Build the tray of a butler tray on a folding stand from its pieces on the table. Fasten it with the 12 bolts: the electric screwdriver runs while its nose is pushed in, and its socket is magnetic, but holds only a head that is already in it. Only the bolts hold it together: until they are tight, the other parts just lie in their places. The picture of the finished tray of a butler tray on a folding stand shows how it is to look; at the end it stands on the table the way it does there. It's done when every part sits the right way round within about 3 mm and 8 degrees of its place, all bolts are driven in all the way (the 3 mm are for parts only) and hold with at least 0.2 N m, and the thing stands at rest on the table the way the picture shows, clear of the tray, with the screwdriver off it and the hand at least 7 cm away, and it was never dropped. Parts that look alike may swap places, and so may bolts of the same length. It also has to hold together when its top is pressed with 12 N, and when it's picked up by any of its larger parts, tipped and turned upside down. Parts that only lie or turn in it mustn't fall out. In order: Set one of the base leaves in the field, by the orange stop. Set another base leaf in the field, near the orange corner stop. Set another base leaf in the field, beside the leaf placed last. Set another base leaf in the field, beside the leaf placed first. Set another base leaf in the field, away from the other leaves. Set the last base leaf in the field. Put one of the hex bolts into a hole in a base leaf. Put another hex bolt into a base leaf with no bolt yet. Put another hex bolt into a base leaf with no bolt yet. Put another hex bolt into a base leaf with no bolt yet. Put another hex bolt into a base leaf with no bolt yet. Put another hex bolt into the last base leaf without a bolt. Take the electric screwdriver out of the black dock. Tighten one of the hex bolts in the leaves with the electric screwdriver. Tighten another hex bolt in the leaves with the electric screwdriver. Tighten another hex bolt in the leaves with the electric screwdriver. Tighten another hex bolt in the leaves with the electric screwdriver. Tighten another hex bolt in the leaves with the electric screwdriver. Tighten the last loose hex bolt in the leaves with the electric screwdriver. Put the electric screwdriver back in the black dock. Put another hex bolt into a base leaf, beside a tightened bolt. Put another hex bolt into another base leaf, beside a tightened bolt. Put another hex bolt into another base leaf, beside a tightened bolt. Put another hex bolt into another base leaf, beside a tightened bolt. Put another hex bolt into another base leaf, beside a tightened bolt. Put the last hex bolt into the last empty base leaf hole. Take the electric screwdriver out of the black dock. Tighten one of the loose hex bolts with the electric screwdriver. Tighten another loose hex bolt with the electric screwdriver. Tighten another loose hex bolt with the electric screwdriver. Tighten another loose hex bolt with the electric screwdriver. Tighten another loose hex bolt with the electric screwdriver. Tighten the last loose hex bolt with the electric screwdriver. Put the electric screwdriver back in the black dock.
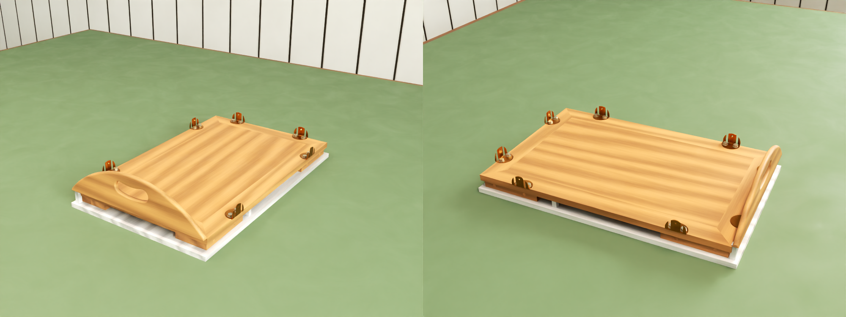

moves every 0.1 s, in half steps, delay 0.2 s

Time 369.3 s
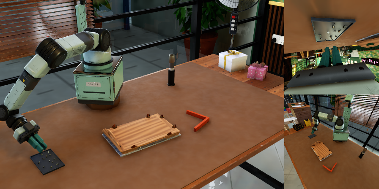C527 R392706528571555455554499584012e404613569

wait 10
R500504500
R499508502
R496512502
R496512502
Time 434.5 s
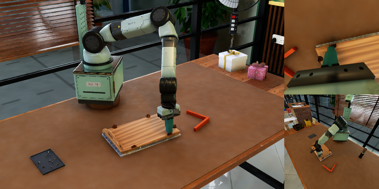C527 R528713569503600495411500454000e523596628

R499504504
R499504504
R499504504
R499504504
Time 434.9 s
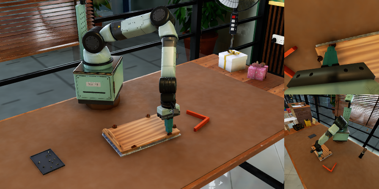C527 R527713569503600495411500454000e523596629

hold
hold
hold
hold
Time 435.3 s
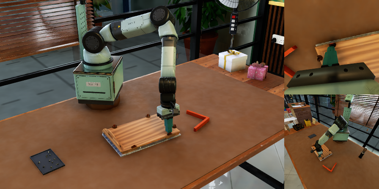C527 R527713570503600495411500454000e523596629

hold
hold
Re492490487
hold
R499502502
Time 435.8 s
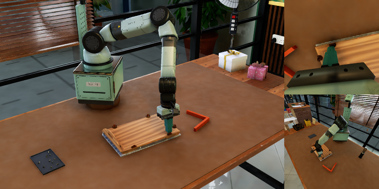C527 R527713570503600495411500454000e522595628

hold
hold
R499504502
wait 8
Re498500496
hold
